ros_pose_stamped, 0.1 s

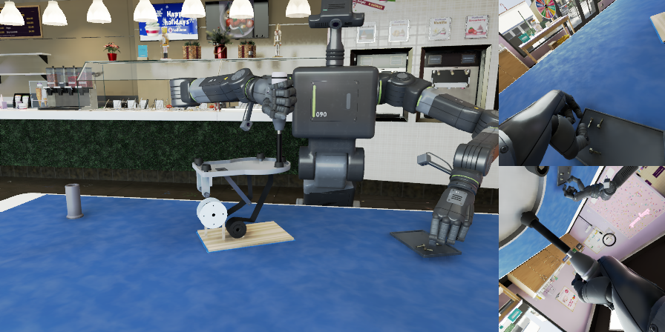R 625 -139 337, 100 1 -10, -3 99 -13, 0, tips 35 64 102, 20 35 71, 6 34 71, -9 29 66, -21 28 66. L 571 223 21, -8 -17 -98, -91 41 0, 3, tips 17 -34 106, 18 -60 108, 7 -43 74, -10 -41 66, -21 -39 60. Base. Camera 1491 -43 381, -97 -17 -20, -18 98 -1
right_pose: {position: {x: 0.6249, y: -0.1390, z: 0.3372}, orientation: {x: -0.054, y: 0.739, z: -0.040, w: 0.671}}
right_gripper: {position: 0.0000}
right_thumb: {thumb_x: 0.0354, thumb_y: 0.0638, thumb_z: 0.1023}
right_index: {index_x: 0.0195, index_y: 0.0355, index_z: 0.0713}
right_middle: {middle_x: 0.0059, middle_y: 0.0339, middle_z: 0.0710}
right_ring: {ring_x: -0.0089, ring_y: 0.0294, ring_z: 0.0665}
right_little: {little_x: -0.0212, little_y: 0.0282, little_z: 0.0661}
left_pose: {position: {x: 0.5709, y: 0.2226, z: 0.0211}, orientation: {x: 0.540, y: -0.837, z: 0.050, w: 0.078}}
left_gripper: {position: 0.0027}
left_thumb: {thumb_x: 0.0173, thumb_y: -0.0340, thumb_z: 0.1062}
left_index: {index_x: 0.0183, index_y: -0.0604, index_z: 0.1083}
left_middle: {middle_x: 0.0066, middle_y: -0.0431, middle_z: 0.0740}
left_ring: {ring_x: -0.0098, ring_y: -0.0407, ring_z: 0.0659}
left_little: {little_x: -0.0213, little_y: -0.0387, little_z: 0.0598}
base: {forward: 0.0000, left: 0.0000, turn_left: 0.000}

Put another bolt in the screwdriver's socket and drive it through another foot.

right_pose: {position: {x: 0.6251, y: -0.1390, z: 0.3305}, orientation: {x: -0.054, y: 0.737, z: -0.041, w: 0.673}}
right_thumb: {thumb_x: 0.0348, thumb_y: 0.0653, thumb_z: 0.1021}
right_index: {index_x: 0.0209, index_y: 0.0446, index_z: 0.0536}
right_middle: {middle_x: 0.0063, middle_y: 0.0429, middle_z: 0.0561}
right_ring: {ring_x: -0.0104, ring_y: 0.0434, ring_z: 0.0545}
right_little: {little_x: -0.0224, little_y: 0.0411, little_z: 0.0471}
left_pose: {position: {x: 0.5708, y: 0.2226, z: 0.0213}, orientation: {x: 0.540, y: -0.837, z: 0.051, w: 0.078}}
left_gripper: {position: 0.0033}
left_thumb: {thumb_x: 0.0172, thumb_y: -0.0337, thumb_z: 0.1062}
left_index: {index_x: 0.0179, index_y: -0.0608, index_z: 0.1082}
left_middle: {middle_x: 0.0066, middle_y: -0.0432, middle_z: 0.0741}
left_ring: {ring_x: -0.0098, ring_y: -0.0409, ring_z: 0.0660}
left_little: {little_x: -0.0211, little_y: -0.0387, little_z: 0.0598}
